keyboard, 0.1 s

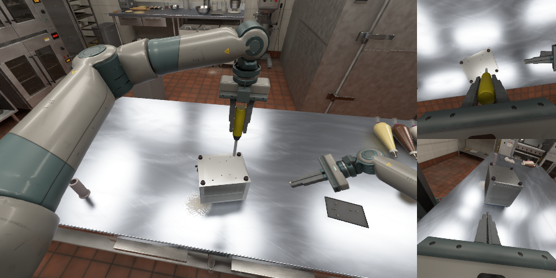R 340 627 396, -81 59 4, -1 -8 100, 2. L 96 380 449, 0 100 0, 99 0 -16, 33. Camera 755, 0 69 72, 100 0 0

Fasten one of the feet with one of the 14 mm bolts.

R> a22 r7 w5 e1 j3 x2 L> x10
